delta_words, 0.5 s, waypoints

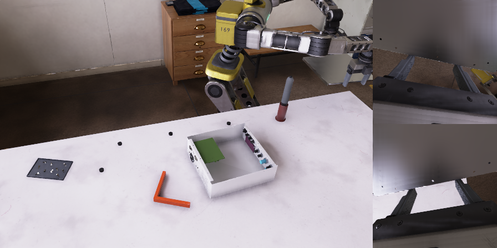R 791 817 1258, -2 100 7, 98 0 18, 84. L 742 818 1537, 1 100 -6, -98 0 -18, 84. Base. Camera 1710, 0 65 76, 100 0 0

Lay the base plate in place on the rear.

R left 3 up 2 away 13 tipaway 2 tipleft 1 L right 2 up 5 near 13 tipnear 2 tipright 1 B500500500
